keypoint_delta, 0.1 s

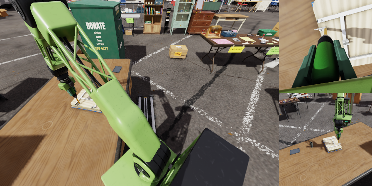R -546 621 613, 0 100 0, 20 0 98, 33. Base. Camera 790, 0 71 71, 100 0 0

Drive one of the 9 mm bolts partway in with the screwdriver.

R500502500506499532493499469
